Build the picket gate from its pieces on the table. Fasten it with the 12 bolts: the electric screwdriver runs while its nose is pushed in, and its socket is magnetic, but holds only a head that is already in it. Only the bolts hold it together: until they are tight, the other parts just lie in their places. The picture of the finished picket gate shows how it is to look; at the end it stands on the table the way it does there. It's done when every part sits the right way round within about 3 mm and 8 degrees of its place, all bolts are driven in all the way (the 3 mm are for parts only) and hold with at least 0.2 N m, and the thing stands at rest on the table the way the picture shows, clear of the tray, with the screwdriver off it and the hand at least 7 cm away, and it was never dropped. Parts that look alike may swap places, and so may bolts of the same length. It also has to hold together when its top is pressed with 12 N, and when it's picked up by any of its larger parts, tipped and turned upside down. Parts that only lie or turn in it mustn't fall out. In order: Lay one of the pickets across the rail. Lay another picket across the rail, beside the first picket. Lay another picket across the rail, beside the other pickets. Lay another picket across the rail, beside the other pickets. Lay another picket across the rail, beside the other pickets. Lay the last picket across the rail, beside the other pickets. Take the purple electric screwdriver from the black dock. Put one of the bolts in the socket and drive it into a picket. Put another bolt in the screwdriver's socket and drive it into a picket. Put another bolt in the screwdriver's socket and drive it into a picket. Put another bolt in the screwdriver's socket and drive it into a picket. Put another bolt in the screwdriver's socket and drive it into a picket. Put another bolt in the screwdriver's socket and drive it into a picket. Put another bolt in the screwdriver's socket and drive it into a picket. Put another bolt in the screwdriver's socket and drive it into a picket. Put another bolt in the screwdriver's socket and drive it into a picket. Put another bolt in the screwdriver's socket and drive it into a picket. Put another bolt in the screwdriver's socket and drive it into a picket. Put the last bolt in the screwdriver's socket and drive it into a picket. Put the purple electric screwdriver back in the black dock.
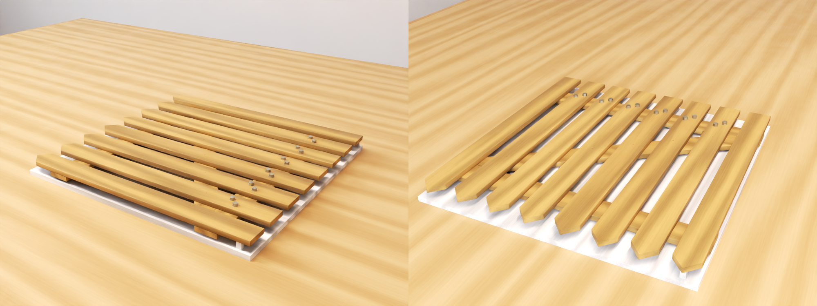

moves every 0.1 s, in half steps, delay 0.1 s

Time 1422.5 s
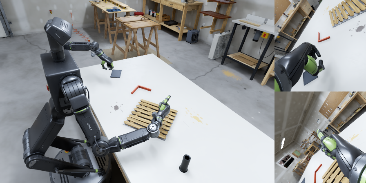C536 R543678473475489596596483524000t565595579i522535563m506532558r489529552l473535568e461702400 L446694587499600500401499511003t517467607i518439608m506457574r490459566l478461560e347651602

R497504500
R497508500
R498510499
R498508499499500502500
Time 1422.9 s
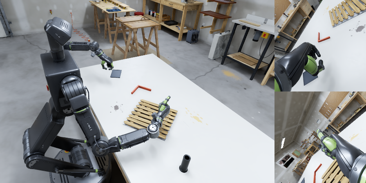C536 R543680473474489596596483524000t565595579i522535563m506532558r489529552l473535568e460703401 L446693587499600500401500511003t517467607i518439608m506457574r490459566l478461560e347651602

R500496500500500500500
hold
hold
hold
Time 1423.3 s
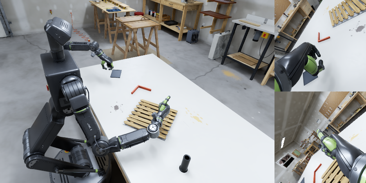C536 R543679473474490596596483524000t565595579i522535563m506532558r489529552l473535568e461703401 L446694587499600500401499511003t517467607i518439608m506457574r490459566l478461560e347651602

hold
R498498499500500500500
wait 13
R498500499
R497504500
R497506500
R499508502
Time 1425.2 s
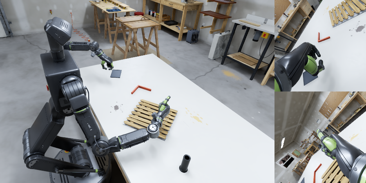C536 R543680473474490596596483524000t565595579i522535563m506532558r489529552l473535568e460703401 L446693587499600500401500511003t517467607i518439608m506457574r490459566l478461560e347651602

R500508500500500503500
R500506500
hold
hold
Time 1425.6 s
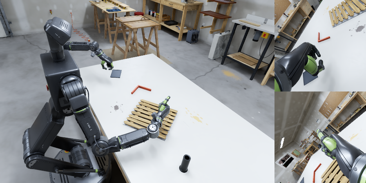C536 R543680474474490596596483524000t565595579i522535563m506532558r489529552l473535568e461703401 L446693587500600500401500511003t517467607i518439608m506457574r490459566l478461560e347651602

R498506499
hold
hold
R500506500e491516526
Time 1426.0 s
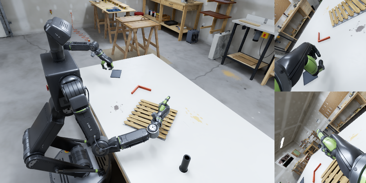C536 R543680474474491596596483524000t565595579i522535563m506532558r489529552l473535568e460703401 L446693587500600500401500511003t517467607i518439608m506457574r490459566l478461560e347651602

R500508500
hold
hold
R500508497
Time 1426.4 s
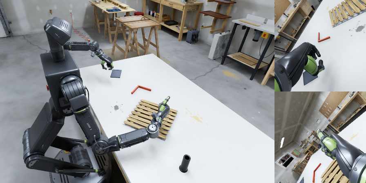C536 R543681474474491596596483524000t565595579i522535563m506532558r489529552l473535568e460704404 L446693588500600500401500511003t517467607i518439608m506457574r490459566l478461560e347651602

hold
R500508500
R500508500
hold
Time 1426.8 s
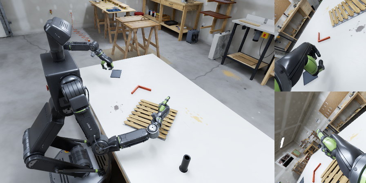C536 R543681474474491596596483524000t565595579i522535563m506532558r489529552l473535568e460704404 L446693587500600500401500511003t517467607i518439608m506457574r490459566l478461560e347651602

hold
hold
R500508497
hold
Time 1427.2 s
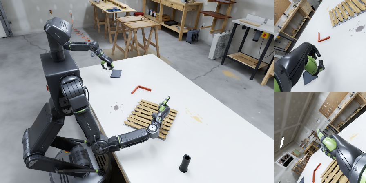C536 R543681474474491596596483524000t565595579i522535563m506532558r489529552l473535568e460704404 L446693587500600500401500511003t517467607i518439608m506457574r490459566l478461560e347651602

R500508500
R500508500
hold
hold
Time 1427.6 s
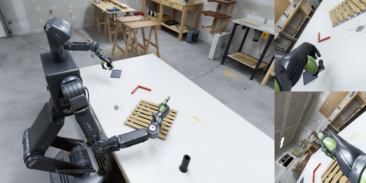C536 R543681474474491596596483524000t565595579i522535563m506532558r489529552l473535568e460705404 L445693587500600500401500511003t517467607i518439608m506457574r490459566l478461560e347651602

R500508497
hold
hold
R500508500
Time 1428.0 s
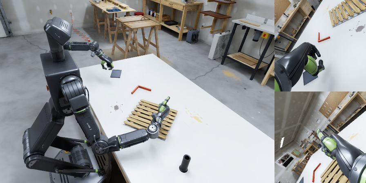C536 R543681474474491596596483524000t565595579i522535563m506532558r489529552l473535568e460705404 L445693587500600500401500511003t517467607i518439608m506457574r490459566l478461560e347651602

hold
hold
R501508498
hold
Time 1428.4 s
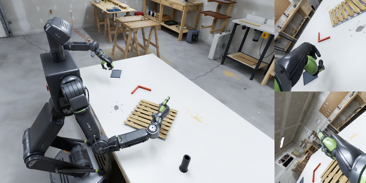C536 R543681474474491596596483524000t565595579i522535563m506532558r489529552l473535568e460705404 L445693587500600500401500511003t517467607i518439608m506457574r490459566l478461560e347651602

hold
R498508499
hold
hold
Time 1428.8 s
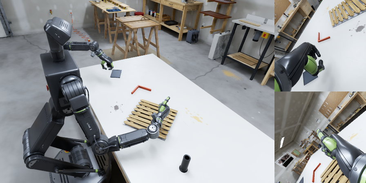C536 R543682474474491596596483524000t565595579i522535563m506532558r489529552l473535568e460705404 L445693587500600500401500511003t517467607i518439608m506457574r490459566l478461560e347651602

R501508498
hold
hold
R498508499
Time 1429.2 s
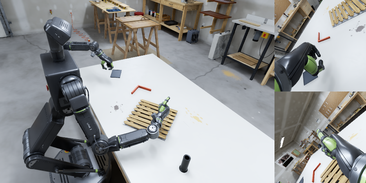C536 R543682474474491596596483524000t565595579i522535563m506532558r489529552l473535568e460705404 L445693587500600500401500511003t517467607i518439608m506457574r490459566l478461560e347651602

hold
hold
R501508498
hold
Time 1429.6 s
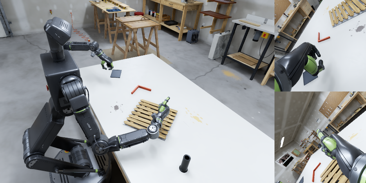C536 R543682474474491596596483524000t565595579i522535563m506532558r489529552l473535568e460705404 L446693587500600500401500511003t517467607i518439608m506457574r490459566l478461560e347651602

hold
hold
R500510500
hold
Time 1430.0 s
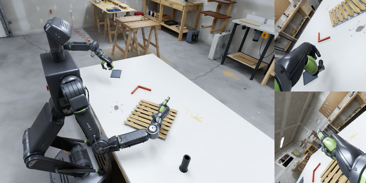C536 R543682474474491596596483524000t565595579i522535563m506532558r489529552l473535568e460705404 L445693587500600500401500511003t517467607i518439608m506457574r490459566l478461560e347651602

hold
hold
hold
hold
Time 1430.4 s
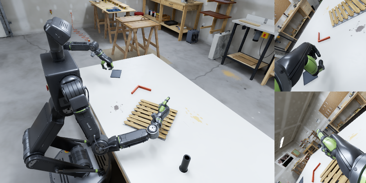C536 R543682474474491596596483524000t565595579i522535563m506532558r489529552l473535568e460705404 L445693587500600500401500511003t517467607i518439608m506457574r490459566l478461560e347651602

hold
hold
hold
hold
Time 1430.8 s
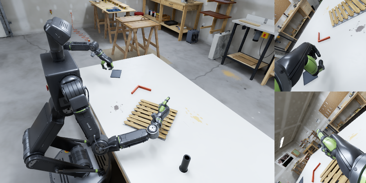C536 R543682474474491596596483524000t565595579i522535563m506532558r489529552l473535568e460705404 L445693587500600500401500511003t517467607i518439608m506457574r490459566l478461560e347651602

hold
hold
hold
hold
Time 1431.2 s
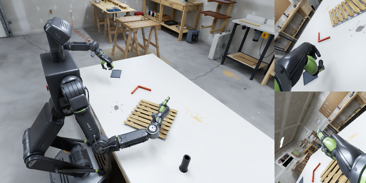C536 R543682474474491596596483524000t565595579i522535563m506532558r489529552l473535568e460705404 L445693587500600500401500511003t517467607i518439608m506457574r490459566l478461560e347651602

hold
hold
hold
hold
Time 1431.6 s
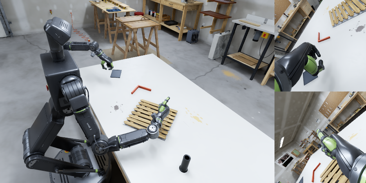C536 R543682474474491596596483524000t565595579i522535563m506532558r489529552l473535568e460705404 L445693587500600500401500511003t517467607i518439608m506457574r490459566l478461560e347651602

hold
hold
hold
hold
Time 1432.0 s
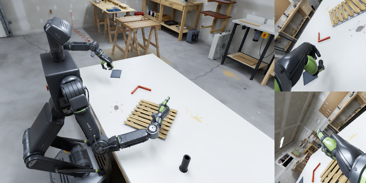C536 R543682474474491596596483524000t565595579i522535563m506532558r489529552l473535568e460705404 L445693587500600500401500511003t517467607i518439608m506457574r490459566l478461560e347651602

R500492497
R501466496
R501462496
R501470496
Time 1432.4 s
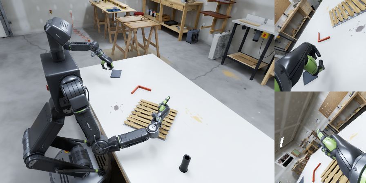C536 R543680474474491596596484524000t565595579i522535563m506532558r489529552l473535568e460704403 L446694587499600500401499511003t517467607i518439608m506457574r490459566l478461560e347651602

hold
hold
hold
hold
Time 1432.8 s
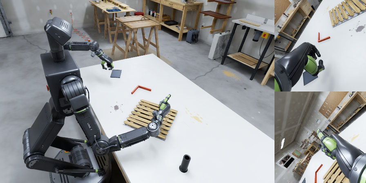C536 R543676473475489596596484524000t565595579i522535563m506532558r489529552l473535568e461704403 L446693587499600500401499511003t517467607i518439608m506457574r490459566l478461560e347651602

hold
hold
R497498500
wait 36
R500496497 Lt500506500i499494500
R501492493498504499500 Lt500509500i499491500
R506488484498508499500
R514482465498516499500
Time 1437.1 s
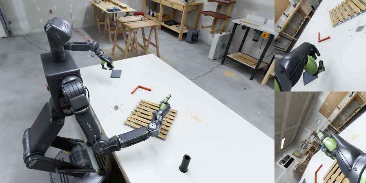C536 R544676473476489596596484523000t565595579i522535563m506532558r489529552l473535568e460704403 L446694587499600500401499511011t517472607i518434608m506457574r490459566l478461560e347651602

R522476448500524500500
R529474436500532500500e481492469
R533474431500536500500
R536474428498536499500
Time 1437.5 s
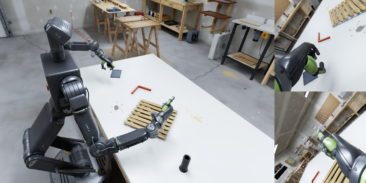C536 R550672461495489599599484503000t565595579i522535563m506532558r489529552l473535568e457702396 L446693587499600500401499511017t518475607i517430608m506457574r490459566l478461560e347651602

R537474430498536499500
R536474431500536500500e491484467
R534476430500536500500
R534476430500536500500
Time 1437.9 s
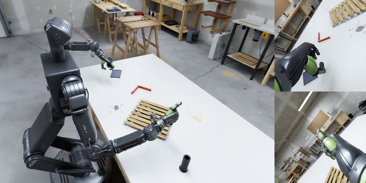C536 R559667446522489597596484477000t565595579i522535563m506532558r489529552l473535568e455699390 L446694587499600500401499511017t518475607i517430608m506457574r490459566l478461560e347651602

R535476433500536500500e500454443
R531478443500532500500
R528480450498528499500e514394408
R526480452498526499500
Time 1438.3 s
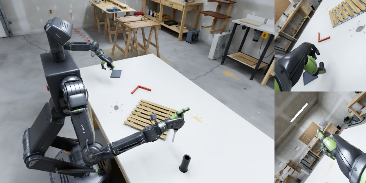C536 R568662433545489589587484454000t565595579i522535563m506532558r489529552l473535568e456686376 L446693587499600500401500511017t518475607i517430608m506457574r490459566l478461560e347651602

R526482449500528500500 L497498500
R531480443500532500500
R535478438499536502500
R538476435499536502500
